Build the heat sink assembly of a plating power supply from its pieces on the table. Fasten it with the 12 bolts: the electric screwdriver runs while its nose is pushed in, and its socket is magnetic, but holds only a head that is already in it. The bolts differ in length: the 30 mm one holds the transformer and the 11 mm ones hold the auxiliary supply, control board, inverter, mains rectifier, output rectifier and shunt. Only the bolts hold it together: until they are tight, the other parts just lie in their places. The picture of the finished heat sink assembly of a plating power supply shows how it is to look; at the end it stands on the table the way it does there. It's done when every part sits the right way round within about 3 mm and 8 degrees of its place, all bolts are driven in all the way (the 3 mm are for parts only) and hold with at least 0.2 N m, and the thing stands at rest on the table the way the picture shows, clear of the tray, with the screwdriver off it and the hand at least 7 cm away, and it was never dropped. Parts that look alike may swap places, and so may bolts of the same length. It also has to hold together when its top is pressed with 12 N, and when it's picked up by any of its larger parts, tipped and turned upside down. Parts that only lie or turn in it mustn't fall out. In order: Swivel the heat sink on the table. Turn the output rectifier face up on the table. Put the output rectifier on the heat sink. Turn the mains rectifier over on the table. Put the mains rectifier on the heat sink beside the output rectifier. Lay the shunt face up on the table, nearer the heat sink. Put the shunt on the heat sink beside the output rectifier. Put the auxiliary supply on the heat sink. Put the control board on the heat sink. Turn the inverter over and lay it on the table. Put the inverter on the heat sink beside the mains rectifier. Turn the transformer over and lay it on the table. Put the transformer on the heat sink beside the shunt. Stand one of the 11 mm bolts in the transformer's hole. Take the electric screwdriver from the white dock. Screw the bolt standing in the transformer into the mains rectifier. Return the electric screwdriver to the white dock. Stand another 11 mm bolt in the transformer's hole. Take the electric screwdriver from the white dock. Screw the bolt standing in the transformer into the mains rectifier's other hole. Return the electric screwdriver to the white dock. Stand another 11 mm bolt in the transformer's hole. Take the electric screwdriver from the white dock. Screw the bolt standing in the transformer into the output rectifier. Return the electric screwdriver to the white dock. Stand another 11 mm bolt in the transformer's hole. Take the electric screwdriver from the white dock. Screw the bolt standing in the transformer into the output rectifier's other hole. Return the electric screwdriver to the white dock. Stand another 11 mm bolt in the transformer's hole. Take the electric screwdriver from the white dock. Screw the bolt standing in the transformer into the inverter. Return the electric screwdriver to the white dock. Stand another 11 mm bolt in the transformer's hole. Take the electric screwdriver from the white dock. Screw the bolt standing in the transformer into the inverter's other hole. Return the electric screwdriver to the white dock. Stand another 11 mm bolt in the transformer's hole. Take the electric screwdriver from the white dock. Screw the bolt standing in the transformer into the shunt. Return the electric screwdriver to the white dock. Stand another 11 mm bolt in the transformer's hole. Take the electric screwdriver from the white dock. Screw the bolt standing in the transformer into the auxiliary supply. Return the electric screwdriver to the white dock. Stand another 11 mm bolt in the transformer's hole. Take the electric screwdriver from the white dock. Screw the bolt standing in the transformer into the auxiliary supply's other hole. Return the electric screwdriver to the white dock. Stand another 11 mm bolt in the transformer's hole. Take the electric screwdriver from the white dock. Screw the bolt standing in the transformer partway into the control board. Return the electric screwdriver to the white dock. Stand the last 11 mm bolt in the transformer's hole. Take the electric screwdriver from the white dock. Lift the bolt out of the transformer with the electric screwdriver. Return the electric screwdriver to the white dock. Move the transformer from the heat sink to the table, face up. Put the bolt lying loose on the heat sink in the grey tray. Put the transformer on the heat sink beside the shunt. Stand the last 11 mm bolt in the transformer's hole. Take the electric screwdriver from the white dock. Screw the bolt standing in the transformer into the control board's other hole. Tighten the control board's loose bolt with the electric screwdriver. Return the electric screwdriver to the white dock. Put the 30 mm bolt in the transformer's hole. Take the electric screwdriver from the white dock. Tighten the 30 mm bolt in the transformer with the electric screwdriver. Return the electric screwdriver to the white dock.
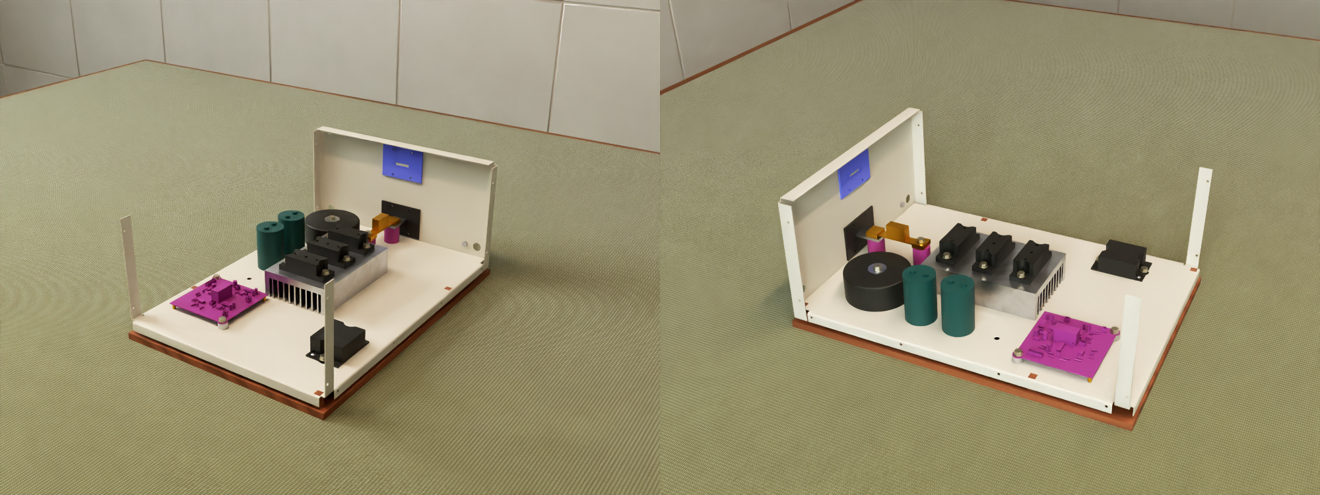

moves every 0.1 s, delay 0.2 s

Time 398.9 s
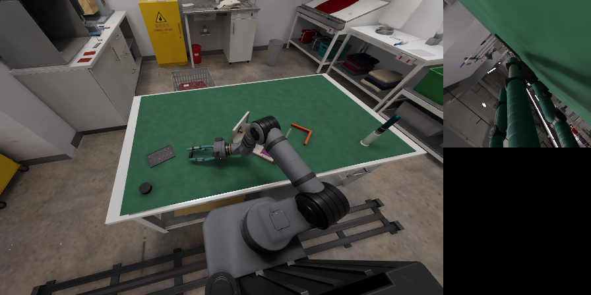C553 R460671371402522504522598499055e542600348

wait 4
R500501500
R500502500
R500503500
R500503500
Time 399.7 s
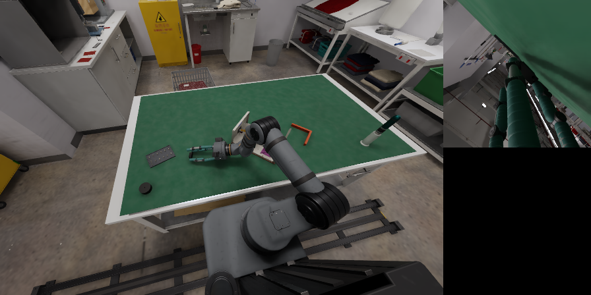C553 R460671371403522504522598499055e542600348

R501503500
R501502501
R500502501
hold
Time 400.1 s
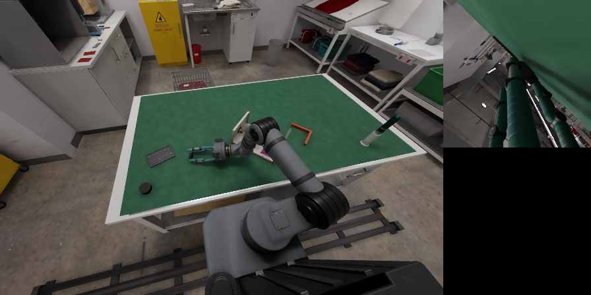C553 R460673371403522504522598499055e542602349

R500500500
hold
hold
hold
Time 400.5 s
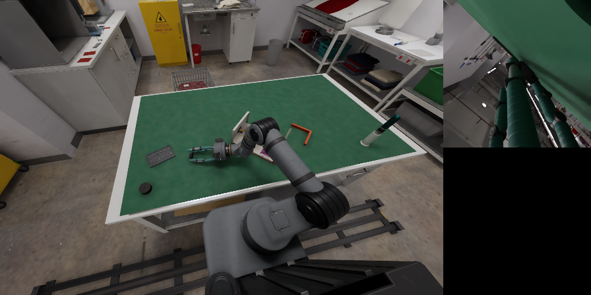C553 R460673371402522504522598499055e542602349

hold
hold
hold
R500500500500500500514
R500500500500500500510
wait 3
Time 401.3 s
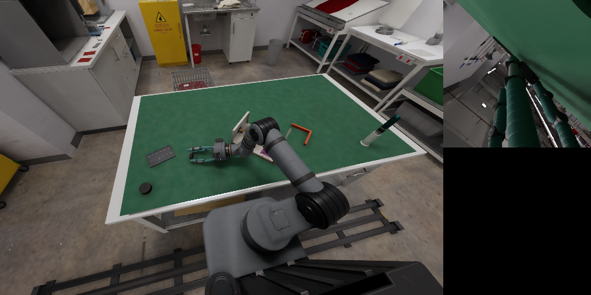C553 R460673371402522504522598499065e542602349

hold
R500499500
R500498500
R500497500
R500495500
R500491500500500499500
